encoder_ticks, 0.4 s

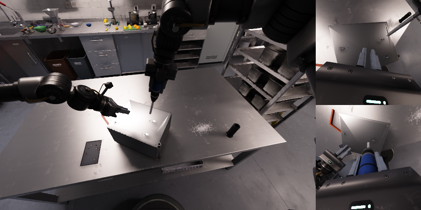R joints 119 6 -105 89 -66 30 -1, 525 7 1176, 0 19 -98, 0 -98 -19, 37. L joints 93 50 -103 121 -38 -9 -72, 521 158 1041, 33 -59 -74, -76 -63 16, 12. Torso joints 805. Base. Camera 130 2 1501, 68 0 -73, -1 -100 0
3406,2111,855,3057,1298,2392,2032,37,3106,2621,877,3425,1616,1943,1229,12,805,0,0,2048

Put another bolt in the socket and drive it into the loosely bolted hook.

3419,1970,790,2965,1246,2430,2023,0,3142,2678,856,3413,1526,2009,1635,9,801,0,0,2048
